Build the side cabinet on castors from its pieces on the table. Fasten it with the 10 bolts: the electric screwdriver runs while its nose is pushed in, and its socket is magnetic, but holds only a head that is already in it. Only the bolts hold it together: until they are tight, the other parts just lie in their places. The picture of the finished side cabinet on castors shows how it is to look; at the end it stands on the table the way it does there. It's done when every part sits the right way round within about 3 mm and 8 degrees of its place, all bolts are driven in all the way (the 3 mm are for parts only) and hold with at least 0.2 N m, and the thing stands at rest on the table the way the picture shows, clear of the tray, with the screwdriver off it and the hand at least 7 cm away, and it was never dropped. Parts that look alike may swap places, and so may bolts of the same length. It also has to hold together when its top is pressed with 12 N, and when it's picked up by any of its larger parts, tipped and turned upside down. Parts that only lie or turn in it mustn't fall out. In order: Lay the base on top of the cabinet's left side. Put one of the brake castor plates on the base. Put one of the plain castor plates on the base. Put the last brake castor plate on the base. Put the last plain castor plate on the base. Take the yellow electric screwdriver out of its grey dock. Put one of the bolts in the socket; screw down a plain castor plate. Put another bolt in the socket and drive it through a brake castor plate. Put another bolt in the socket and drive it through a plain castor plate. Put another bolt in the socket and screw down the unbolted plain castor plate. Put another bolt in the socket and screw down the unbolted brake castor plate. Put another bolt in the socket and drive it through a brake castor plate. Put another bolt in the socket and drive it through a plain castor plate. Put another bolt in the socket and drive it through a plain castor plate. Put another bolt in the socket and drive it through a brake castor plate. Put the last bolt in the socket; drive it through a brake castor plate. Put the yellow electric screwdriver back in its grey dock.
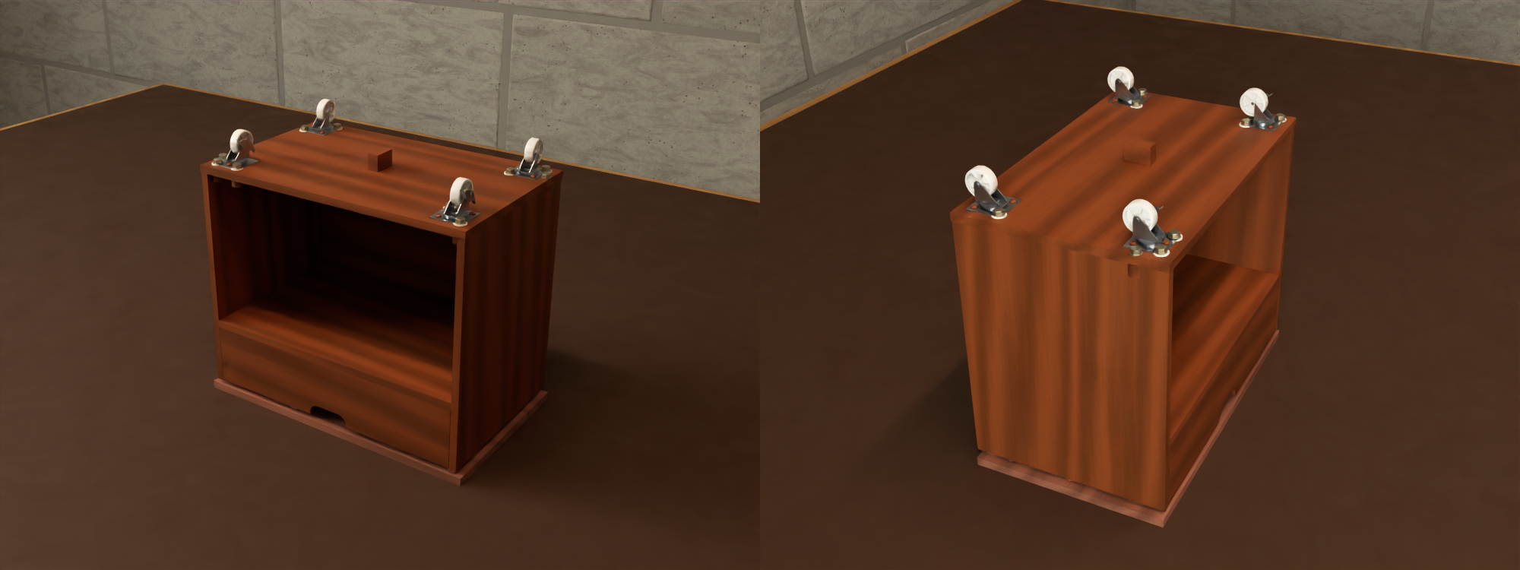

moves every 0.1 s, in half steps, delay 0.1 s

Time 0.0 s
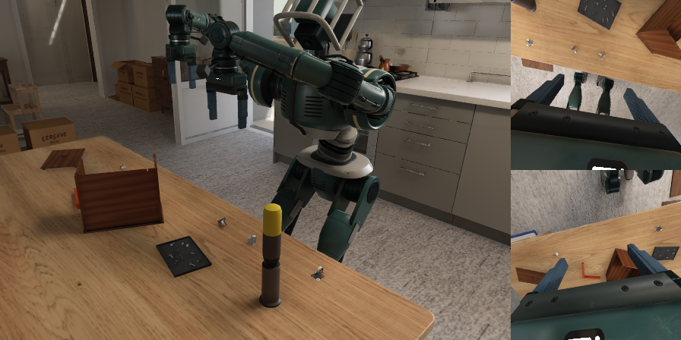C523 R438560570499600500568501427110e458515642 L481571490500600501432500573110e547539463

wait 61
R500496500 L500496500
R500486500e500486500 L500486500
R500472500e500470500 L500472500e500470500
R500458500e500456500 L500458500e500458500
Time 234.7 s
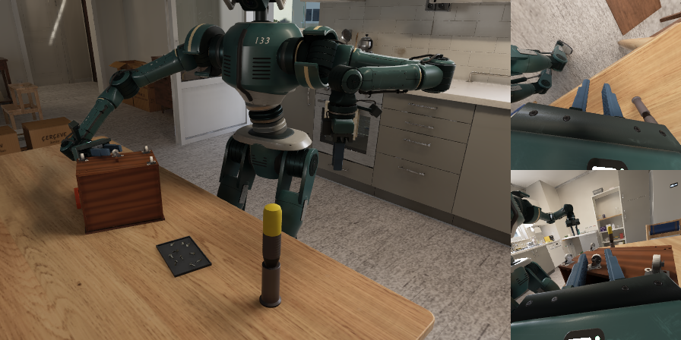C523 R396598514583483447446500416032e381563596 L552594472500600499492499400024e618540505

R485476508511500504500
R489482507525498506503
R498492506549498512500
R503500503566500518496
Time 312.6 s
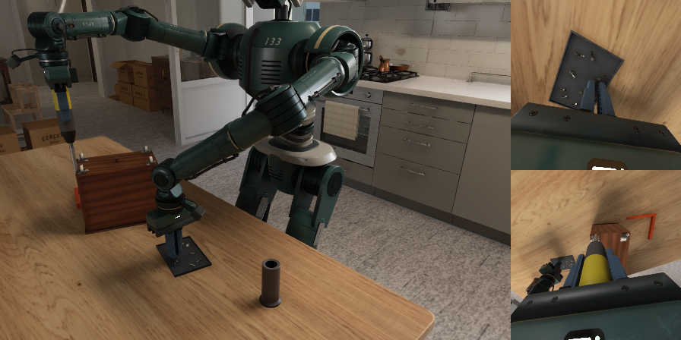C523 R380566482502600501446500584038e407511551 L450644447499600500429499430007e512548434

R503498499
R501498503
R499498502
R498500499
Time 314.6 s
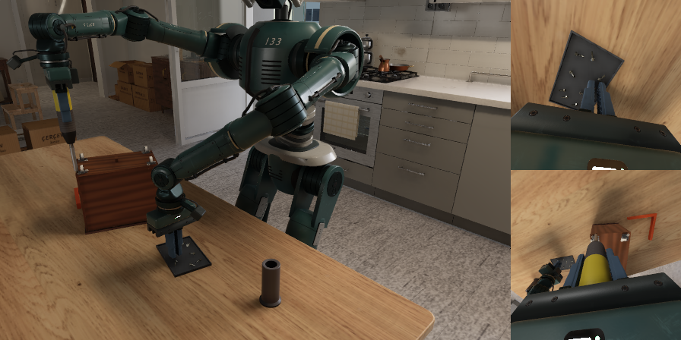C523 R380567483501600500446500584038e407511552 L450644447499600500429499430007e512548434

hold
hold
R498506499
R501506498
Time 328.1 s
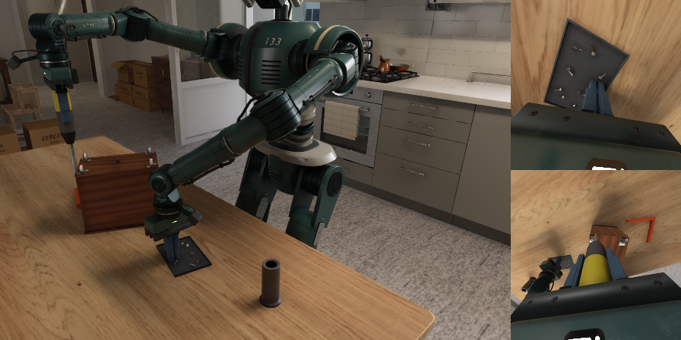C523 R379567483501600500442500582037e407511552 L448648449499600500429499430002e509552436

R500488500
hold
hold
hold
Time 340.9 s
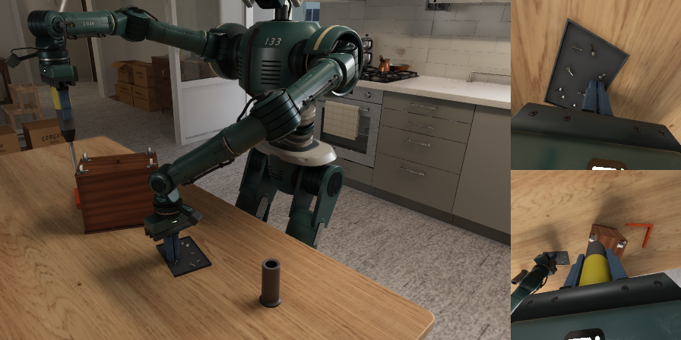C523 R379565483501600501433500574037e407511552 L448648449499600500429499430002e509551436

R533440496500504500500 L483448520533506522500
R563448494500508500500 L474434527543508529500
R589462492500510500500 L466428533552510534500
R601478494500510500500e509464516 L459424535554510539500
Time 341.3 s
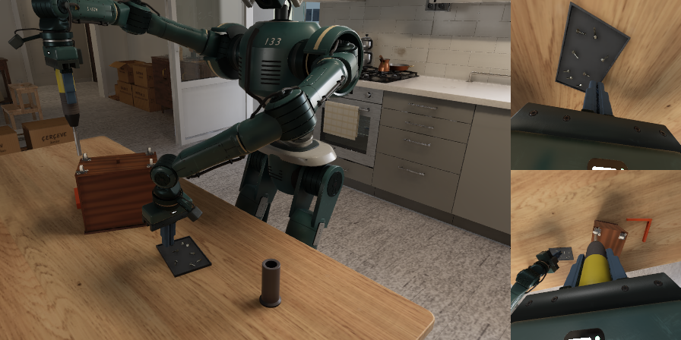C523 R387554482501600500436500576037e409505553 L444637453485596522426504433002e518550430

R605488495500512500500 L454420537554508541500
R601500494500512500500 L451420539552506540500
R595512494500510500500 L453422541552506540500
R570524494500508500500 L451426545553506543500
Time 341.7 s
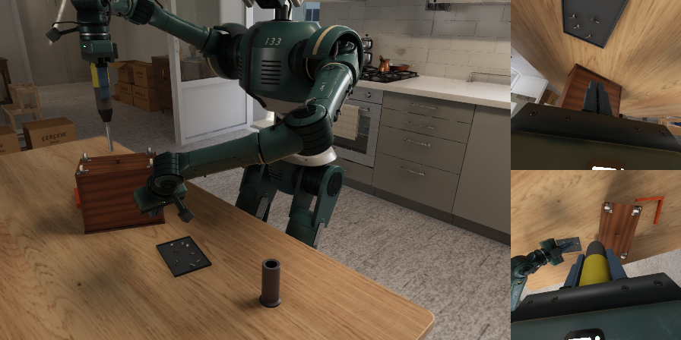C523 R409552480500600500442500582037e411498555 L434619461462572558420506440002e526558429

R537532496 L449428551553506543500
R513532498501502498500 L453442554546504539500
R503524499 L458462551538502532500
R500510500 L468480544525502521500
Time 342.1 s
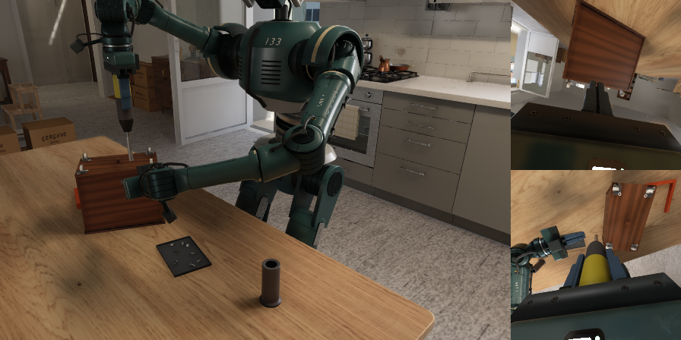C523 R419558479500600500445500584037e411499554 L423604472449531580416502445002e524570436

L480494535
L489500522
L497500509500500500500
L499500502
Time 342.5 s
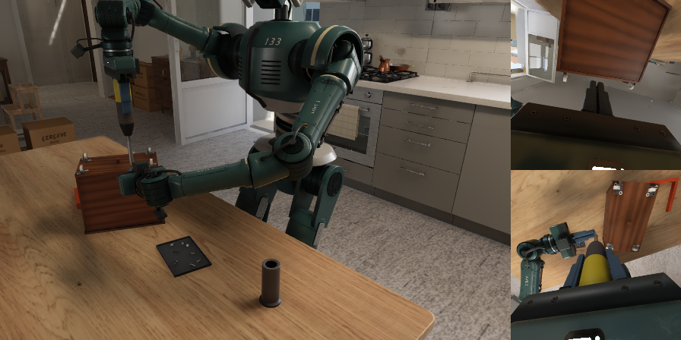C523 R419560479500600500446500584037e411500554 L418601479447517583416500446002e520575442

hold
hold
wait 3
L500498500
hold
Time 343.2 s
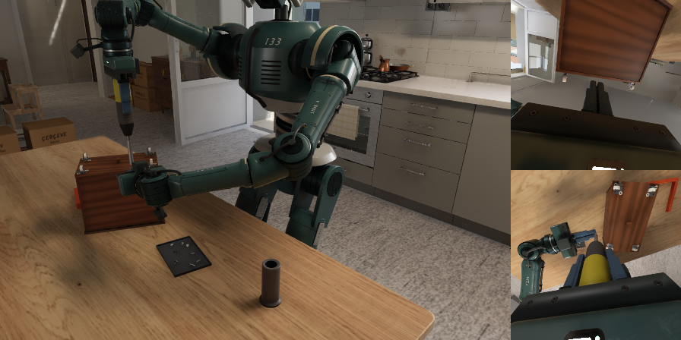C523 R419560479500600500446500584037e411500554 L418601479447517583416501446002e520575442

L500500500
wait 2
R500498500
R497502497
R495504496
R497506497
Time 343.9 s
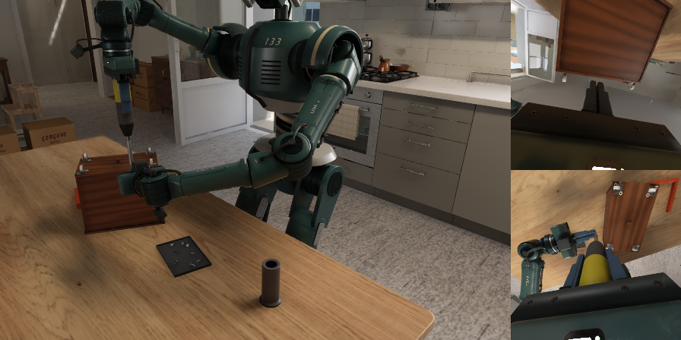C523 R419560479500600500445500584037e411500553 L417601479447517583416500446002e519575442

R501508498 L502498501
R502506501
R502504501
R501506503
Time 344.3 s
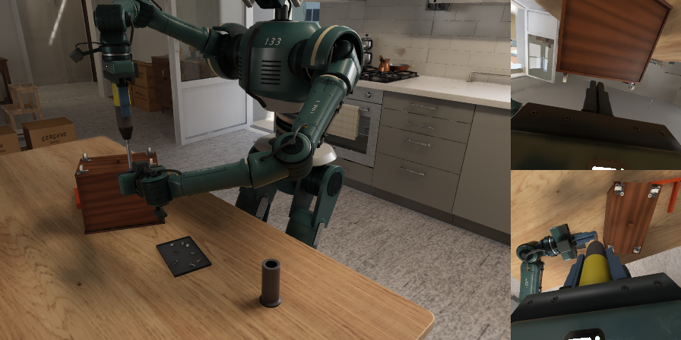C523 R418562478500600500445500584037e411501553 L418602479447518583416501446002e520575442

R501508503
R499508502
R500510500
R500510500
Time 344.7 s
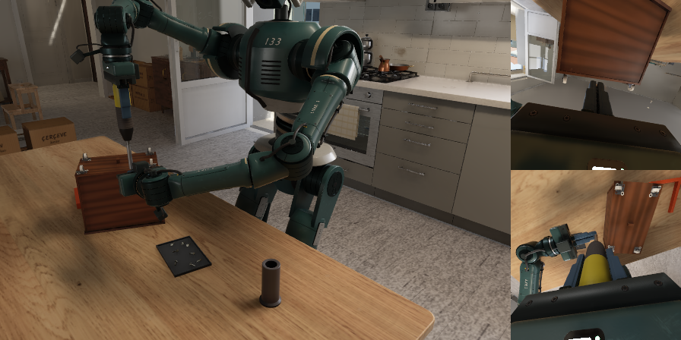C523 R418563478500600500445500584037e410501553 L418602479447518583416501446002e520575442

R500510500
R502510501
R502510501
R501508503
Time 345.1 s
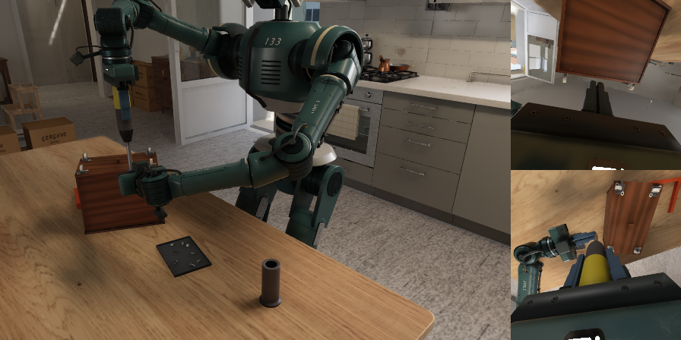C523 R418564478500600500445500584037e410502553 L418602479447518583416501446002e520575442

hold
R502508501
R500496500 L500498500500500500500
R501496498
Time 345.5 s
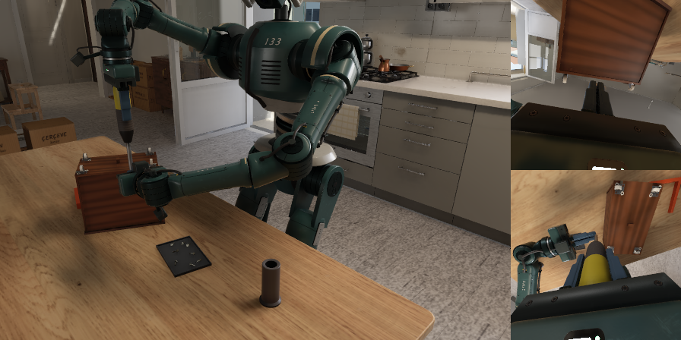C523 R418564479500600500446500584037e410502553 L418602479447518583416501446002e520575442

R503502499
hold
hold
hold
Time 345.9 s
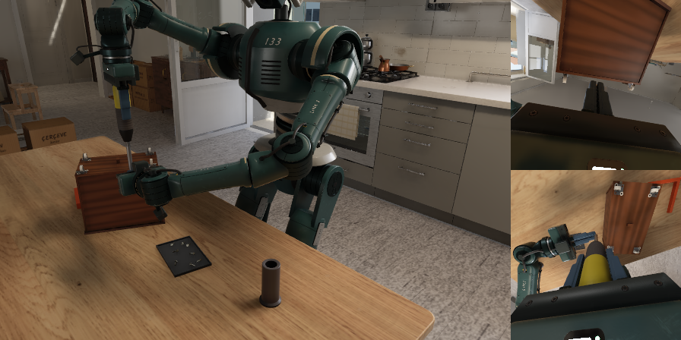C523 R418564479500600501446499584037e410502553 L418602479447519583416501446002e520575442

hold
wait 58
L500498500502500501515
L500498500502500501510
hold
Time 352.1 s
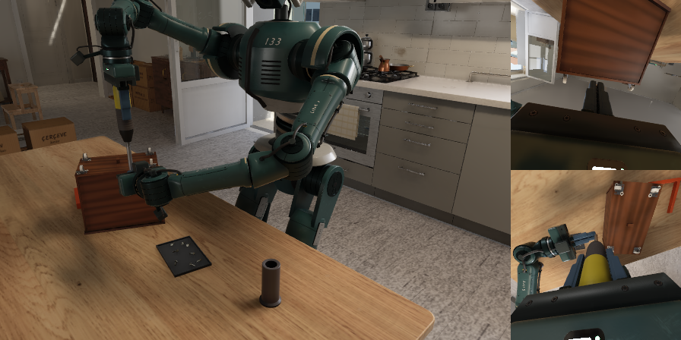C523 R418564478500600501445499584037e410502553 L418602479447519583416501446003e520575442

R498500499497502501500 L501498503
hold
R499492497 L506496494499500502500
R499480497 L512494483497500501500
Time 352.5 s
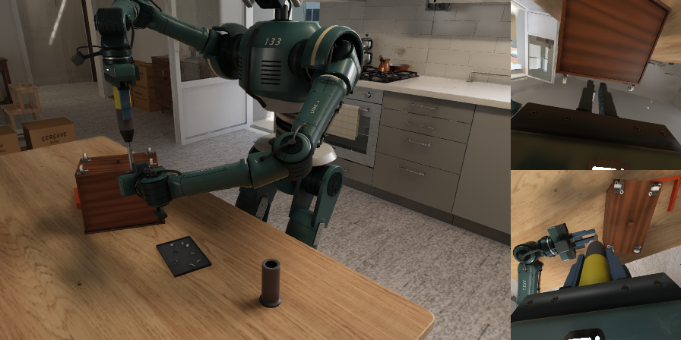C523 R418564479500600501446499584037e410502553 L418602479447518583416501446012e520575442

R501462509 L519502475484504505500
R503448528 L526510473465508511500
R505448554 L529522470448514516500
R508460577 L532534466437520519500
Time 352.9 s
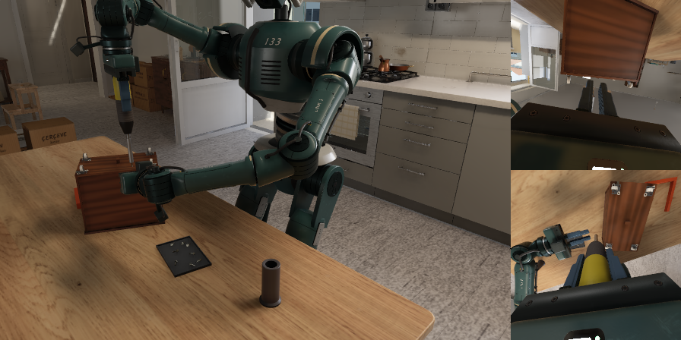C523 R419557481500600500446500584037e410499556 L421602475448527581414489449012e523572438

R510474590 L534542469432526520500
R513484595 L535548472432532520500
R515492594 L535552476434536516500
R516498592 L535556478437540513500
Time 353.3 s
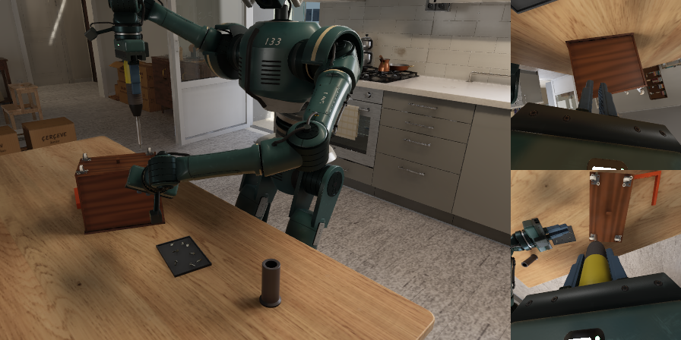C523 R421552499500600499446500584037e407496574 L429611468457557570412457480012e526566433

R515508583e497508577 L532556479440544509500
R512520571 L530556478441546506497
R507526549 L527556475442550502500
R501526523 L525556477444554498500
